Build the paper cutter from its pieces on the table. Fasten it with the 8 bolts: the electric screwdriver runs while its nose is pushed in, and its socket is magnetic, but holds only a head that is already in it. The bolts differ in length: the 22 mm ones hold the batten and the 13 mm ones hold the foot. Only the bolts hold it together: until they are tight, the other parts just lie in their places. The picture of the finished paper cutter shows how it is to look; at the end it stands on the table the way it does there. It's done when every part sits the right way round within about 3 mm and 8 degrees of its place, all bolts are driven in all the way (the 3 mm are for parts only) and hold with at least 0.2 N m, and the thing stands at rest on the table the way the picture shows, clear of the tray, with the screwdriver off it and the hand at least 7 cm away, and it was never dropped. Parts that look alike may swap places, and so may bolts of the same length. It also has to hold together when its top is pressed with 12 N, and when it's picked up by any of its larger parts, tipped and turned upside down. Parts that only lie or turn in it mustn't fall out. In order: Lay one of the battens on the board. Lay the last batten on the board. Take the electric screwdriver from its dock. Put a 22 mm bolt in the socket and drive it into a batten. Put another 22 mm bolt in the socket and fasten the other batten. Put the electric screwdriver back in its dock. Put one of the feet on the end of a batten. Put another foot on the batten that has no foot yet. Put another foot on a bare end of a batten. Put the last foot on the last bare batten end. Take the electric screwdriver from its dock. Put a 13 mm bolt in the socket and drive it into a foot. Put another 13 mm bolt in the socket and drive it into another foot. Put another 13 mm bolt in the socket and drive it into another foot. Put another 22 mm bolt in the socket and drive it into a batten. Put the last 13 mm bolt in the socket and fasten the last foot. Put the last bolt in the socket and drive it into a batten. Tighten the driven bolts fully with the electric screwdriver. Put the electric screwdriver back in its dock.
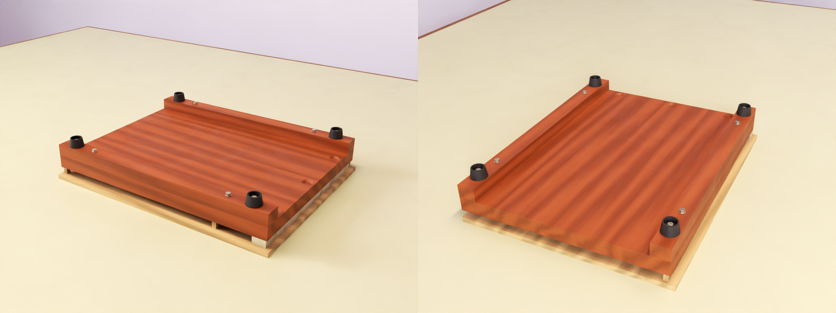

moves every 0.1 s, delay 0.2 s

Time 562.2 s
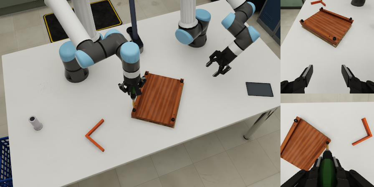C557 R483750414501600501406502465028 L592775468440577477464500593071

R448494493
R447495492
R448496491
R449496491
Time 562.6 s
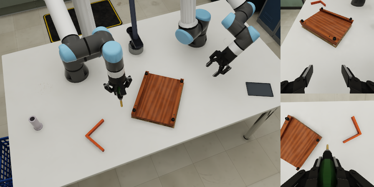C557 R464746411503600501406503465028 L593775468440577477464500593071

R448496491
R447496492
R445495492
R444494493
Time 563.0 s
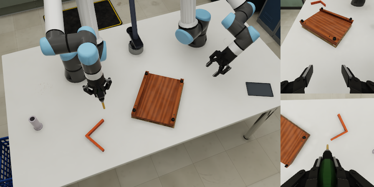C557 R442745407503600501406503465028 L592775468440577477464500593071

R443494494
R445493494
R446493494
R444493493
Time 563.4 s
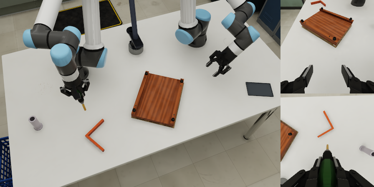C557 R417743404503600501406503465028 L593775468440577477464500593071

R444494493
R448495493
R450496493
R449498493
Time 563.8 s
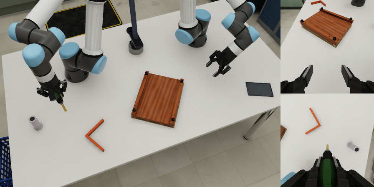C557 R393740401503600501406503465028 L593775468440577477464500593071

R448500494
R449500494
R453504494
R459509494
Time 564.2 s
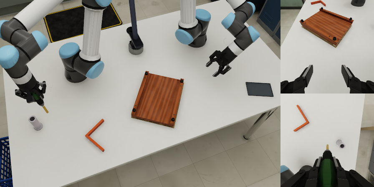C557 R371739398503600501406503465028 L592775468440577477464500593071

R469512495
R483511496
R494508498
R499504499
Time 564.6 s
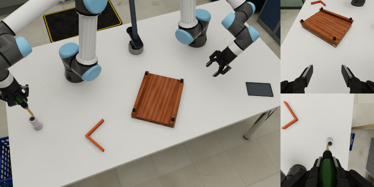C557 R353743395503600501406503465028 L593775468440577477464500593071

hold
R500499499
hold
R500499500
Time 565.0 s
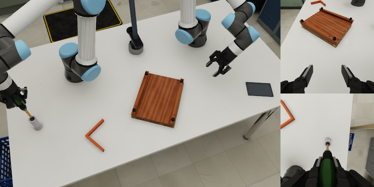C557 R352745395502600501406502465028 L592775468440577477464500593071

hold
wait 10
R500502500
R500512500
R500524500
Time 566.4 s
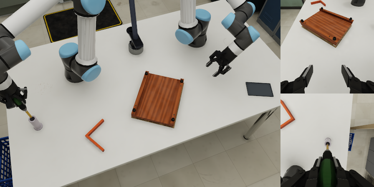C557 R352745395502600501406502465028 L592775468440577477464500593071

R500529500
R500530499
R500529499
R500528500
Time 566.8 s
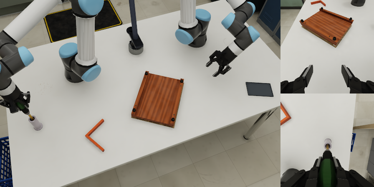C557 R352756395502600501406503465028 L592775468440577477464500593071

R500522500
R500518500
R500512500
R500508500
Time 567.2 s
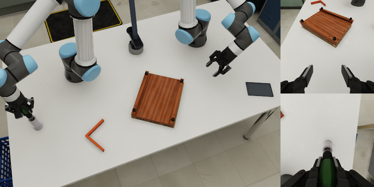C557 R352768394502600501406502465028 L592775468440577477464500593071

R500505500
R500503500
R500501500
hold
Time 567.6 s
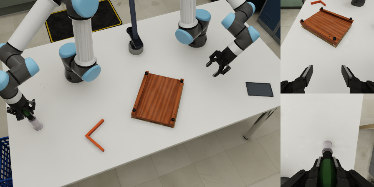C557 R352771394502600501406502465028 L592775468440577477464500593071

R500500500
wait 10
R500500500
R500501500
R501501500500499501520
R500501500
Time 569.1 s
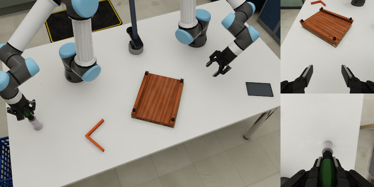C557 R352772394502600501406502465028 L592775468440577477464500593071

R500501500500500500500
R500500500
hold
R500499500
